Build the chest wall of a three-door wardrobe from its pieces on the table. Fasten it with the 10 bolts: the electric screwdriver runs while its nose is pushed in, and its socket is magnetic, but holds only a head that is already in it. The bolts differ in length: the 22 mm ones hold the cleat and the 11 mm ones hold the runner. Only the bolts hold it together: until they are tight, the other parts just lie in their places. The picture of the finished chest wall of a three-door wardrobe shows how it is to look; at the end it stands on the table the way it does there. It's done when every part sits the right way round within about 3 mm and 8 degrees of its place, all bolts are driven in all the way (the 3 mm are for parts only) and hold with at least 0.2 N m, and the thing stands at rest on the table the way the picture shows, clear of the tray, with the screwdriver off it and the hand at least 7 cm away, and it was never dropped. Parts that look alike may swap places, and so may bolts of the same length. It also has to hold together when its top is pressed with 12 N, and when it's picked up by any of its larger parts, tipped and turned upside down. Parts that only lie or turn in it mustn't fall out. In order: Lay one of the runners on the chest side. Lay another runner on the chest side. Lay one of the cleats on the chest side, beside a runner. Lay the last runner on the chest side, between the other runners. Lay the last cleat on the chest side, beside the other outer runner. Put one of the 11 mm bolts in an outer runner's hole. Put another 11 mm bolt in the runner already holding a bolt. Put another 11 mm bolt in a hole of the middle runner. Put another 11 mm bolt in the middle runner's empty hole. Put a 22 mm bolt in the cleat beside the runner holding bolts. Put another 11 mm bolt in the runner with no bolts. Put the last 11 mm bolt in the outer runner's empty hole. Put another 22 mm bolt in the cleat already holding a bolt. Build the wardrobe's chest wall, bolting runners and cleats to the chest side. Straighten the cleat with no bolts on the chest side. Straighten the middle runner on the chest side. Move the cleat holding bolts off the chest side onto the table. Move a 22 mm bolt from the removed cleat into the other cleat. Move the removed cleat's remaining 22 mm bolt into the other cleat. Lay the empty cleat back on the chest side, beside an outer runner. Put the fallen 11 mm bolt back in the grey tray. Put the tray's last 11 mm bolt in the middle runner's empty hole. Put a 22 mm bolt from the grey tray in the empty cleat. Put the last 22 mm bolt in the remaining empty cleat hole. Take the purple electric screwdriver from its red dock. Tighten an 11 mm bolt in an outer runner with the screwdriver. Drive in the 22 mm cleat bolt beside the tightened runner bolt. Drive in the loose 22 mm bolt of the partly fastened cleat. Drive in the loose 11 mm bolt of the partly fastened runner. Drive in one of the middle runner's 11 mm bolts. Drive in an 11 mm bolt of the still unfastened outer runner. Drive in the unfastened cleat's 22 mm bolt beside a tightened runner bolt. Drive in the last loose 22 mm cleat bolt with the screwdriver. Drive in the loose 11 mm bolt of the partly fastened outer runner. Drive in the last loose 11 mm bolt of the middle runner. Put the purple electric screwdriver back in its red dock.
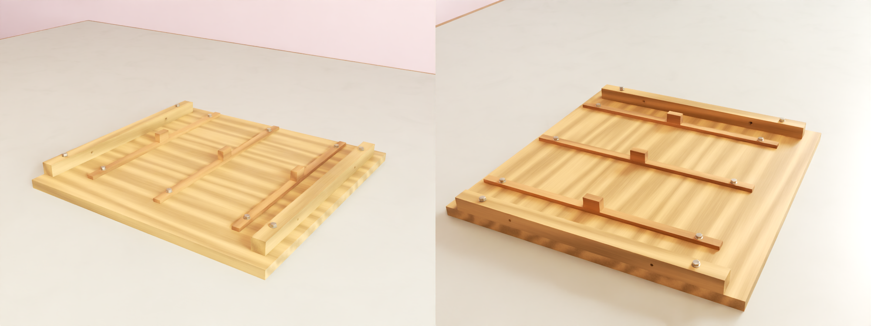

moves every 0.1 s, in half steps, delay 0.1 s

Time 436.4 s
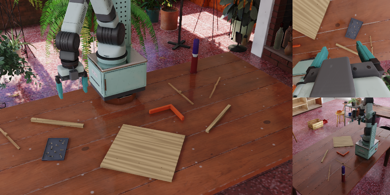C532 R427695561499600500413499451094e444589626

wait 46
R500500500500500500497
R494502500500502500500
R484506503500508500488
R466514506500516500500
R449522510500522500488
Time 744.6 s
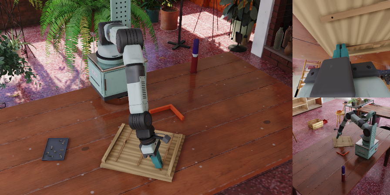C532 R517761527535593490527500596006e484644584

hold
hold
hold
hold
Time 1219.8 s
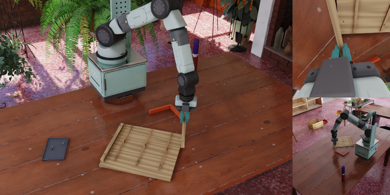C532 R546749587500600500401500514014e522621624

R454510417498516500500
R461522427500514500500
R470528442500510500500
R482528467500506500500
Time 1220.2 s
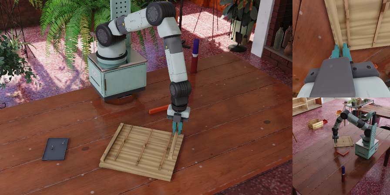C532 R537752570500600500403500525014e516625614

R495520486
hold
R500504500
hold
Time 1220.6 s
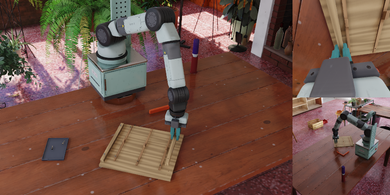C532 R536756567500600500404500526014e516630610

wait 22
R500500498
R501500488
R502502476500502500500
R501508460
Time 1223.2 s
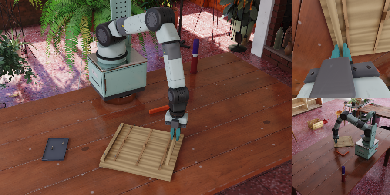C532 R536756567500600500404500526014e516630609

R499514454
R498518466
R501520484
hold
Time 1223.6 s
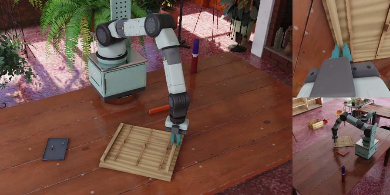C532 R536758559500600500404500527014e515636605

hold
hold
hold
R500500500
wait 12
R502500502
hold
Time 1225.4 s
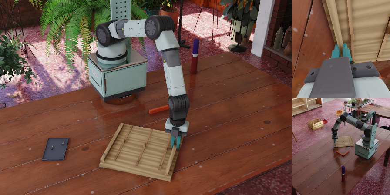C532 R536760558500600500404500527014e515637605

hold
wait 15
R500502500
R500504500
R500506500
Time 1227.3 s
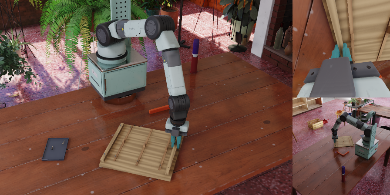C532 R536760558500600500404500527014e515637605

R500506500
R500506500
R500506500
hold
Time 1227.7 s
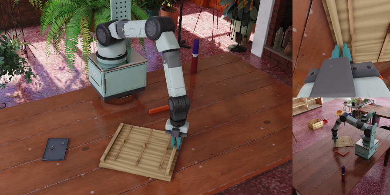C532 R536761558500600499404500527014e515638604

hold
hold
hold
hold
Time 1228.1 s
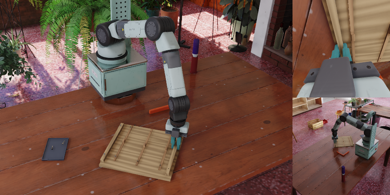C532 R536761558500600500404500527014e515638604

hold
hold
hold
R500504500500498500500
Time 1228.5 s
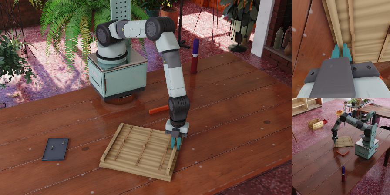C532 R536761558500600500404500527014e515638604

hold
hold
R500506500500500500500
R498506500500504500500
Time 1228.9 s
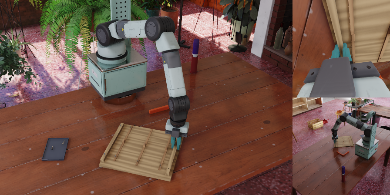C532 R536761558500600500404500527014e515638604

R498504500500506500500
hold
hold
R498506500500502500500
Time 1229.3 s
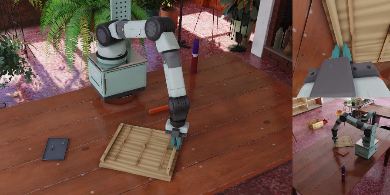C532 R536761558500600500404501527014e515638604

hold
hold
hold
hold
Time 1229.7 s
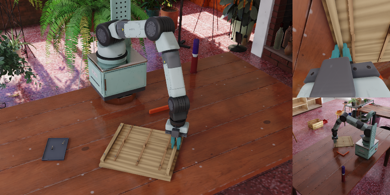C532 R536761558501600500404501527014e515638604

hold
hold
hold
hold
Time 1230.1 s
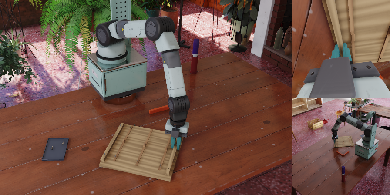C532 R536761558501600500404501527014e515638604

hold
hold
hold
hold
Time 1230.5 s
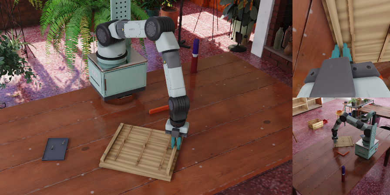C532 R536761558501600500404501527014e515638604

hold
hold
hold
hold
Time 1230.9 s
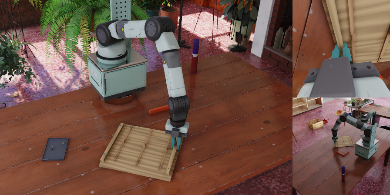C532 R536761558501600500404501527014e515638604

hold
hold
hold
hold
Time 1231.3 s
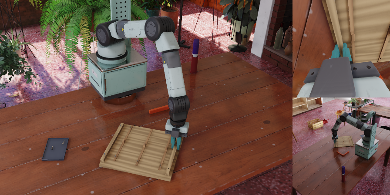C532 R536761558501600500404501527014e515638604

hold
hold
hold
hold
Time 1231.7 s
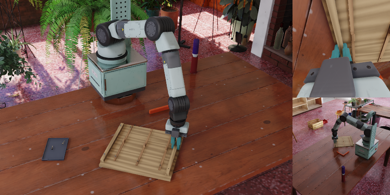C532 R536761558501600500404501527014e515638604

hold
hold
hold
hold
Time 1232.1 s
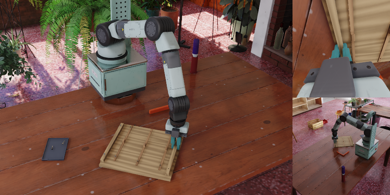C532 R536761558501600500404501527014e515638604

hold
hold
hold
hold
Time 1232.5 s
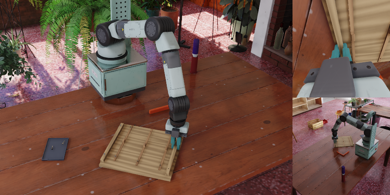C532 R536761558501600500404501527014e515638604

hold
hold
hold
hold
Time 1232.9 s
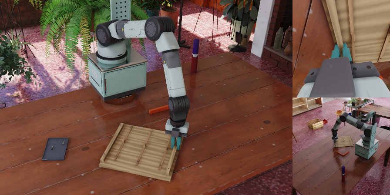C532 R536761558501600500404501527014e515638604

hold
hold
hold
hold
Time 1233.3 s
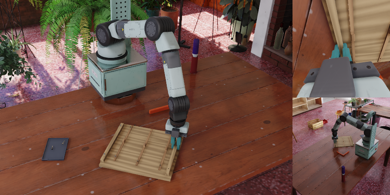C532 R536761558501600500404501527014e515638604

hold
hold
hold
hold
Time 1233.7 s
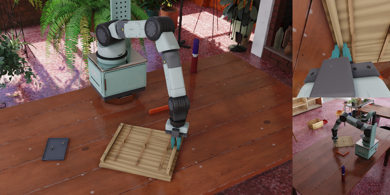C532 R536761558501600500404501527014e515638604

hold
hold
hold
hold
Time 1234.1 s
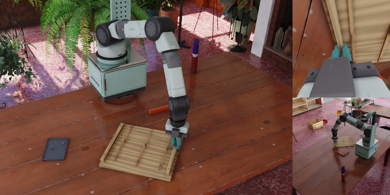C532 R536761558501600500404501527014e515638604

hold
hold
hold
hold
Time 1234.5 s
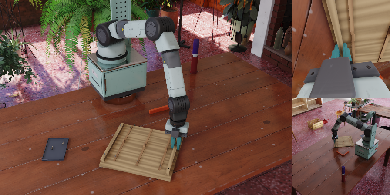C532 R536761558501600500404501527014e515638604

hold
hold
hold
hold
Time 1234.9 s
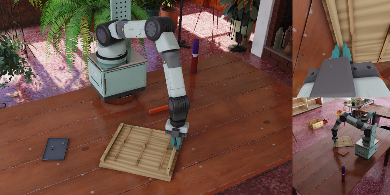C532 R536761558501600500404501527014e515638604

hold
hold
hold
hold
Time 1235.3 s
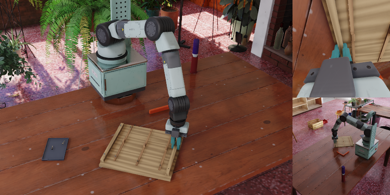C532 R536761558501600500404501527014e515638604

hold
hold
hold
hold
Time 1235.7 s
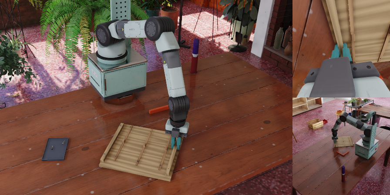C532 R536761558501600500404501527014e515638604

hold
hold
hold
hold
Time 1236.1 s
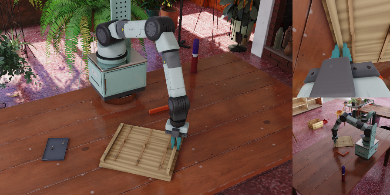C532 R536761558501600500404501527014e515638604

hold
hold
hold
hold
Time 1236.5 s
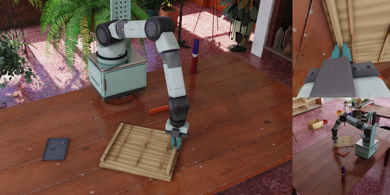C532 R536761558501600500404501527014e515638604

hold
hold
hold
hold
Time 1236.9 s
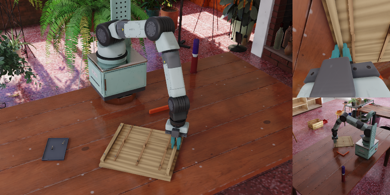C532 R536761558501600500404501527014e515638604

hold
hold
hold
hold
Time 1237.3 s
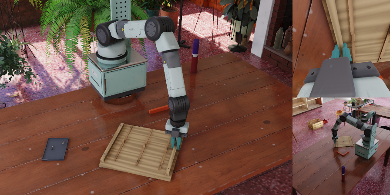C532 R536761558501600500404501527014e515638604

hold
hold
hold
hold
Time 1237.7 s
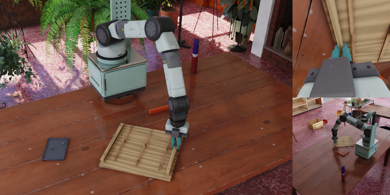C532 R536761558501600500404501527014e515638604

hold
hold
hold
hold
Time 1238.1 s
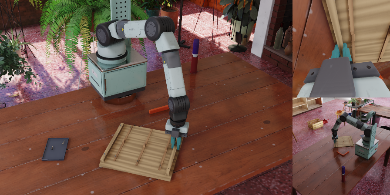C532 R536761558501600500404501527014e515638604

hold
hold
hold
hold
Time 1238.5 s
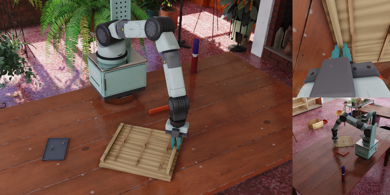C532 R536761558501600500404501527014e515638604

hold
hold
hold
hold
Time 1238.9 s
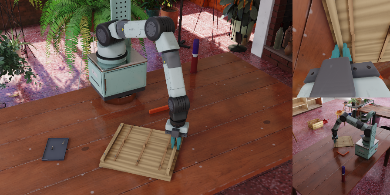C532 R536761558501600500404501527014e515638604

hold
hold
hold
hold
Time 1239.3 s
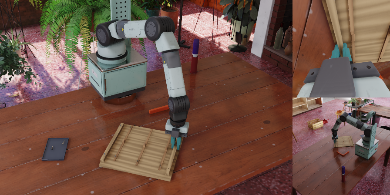C532 R536761558501600500404501527014e515638604

hold
hold
hold
hold
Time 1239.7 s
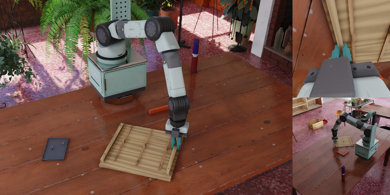C532 R536761558501600500404501527014e515638604

hold
hold
R500504500
R500502502500500500514
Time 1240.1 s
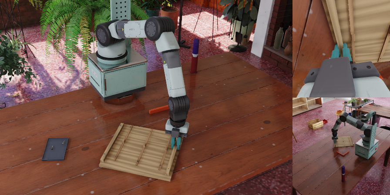C532 R536761558501600500404501527014e515638604

R500502502500500500512
hold
hold
R500498498
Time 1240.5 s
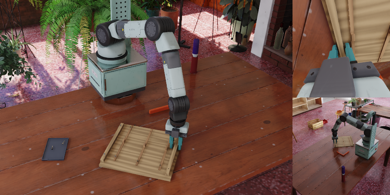C532 R536762559500600500404501527026e515638604

R502490498
R502478498
R498464504500492500500
R493456511500482502503
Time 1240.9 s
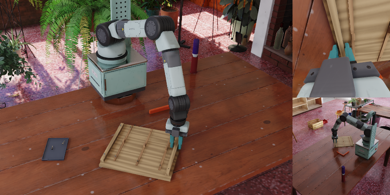C532 R537760558501600499404501527026e515637605

R487460515500472500500
R481474519500466500497
R479484519498462500500
R482488523498460500493
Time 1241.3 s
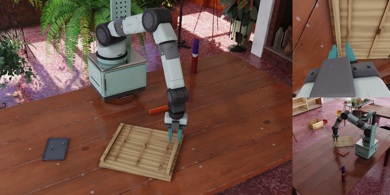C532 R534752561500600499400500510029e512629606

R481490521500460500500
R481492519500460500500
R479494517500460500500
R479494517500462500500
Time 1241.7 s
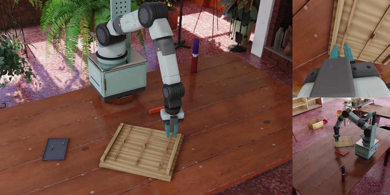C532 R530750566501600499402500480022e507624606

R479494519500462500500
R479496521500462500497
R479498519498462500507
R479500519498462500500
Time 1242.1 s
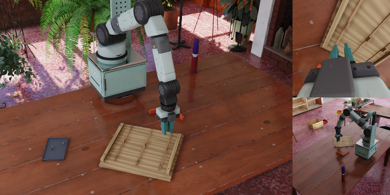C532 R526749570501600499411501454022e503620606

R481498521500462500500
R481498521500460500500
R481498519500460500500
R479498519500462500497
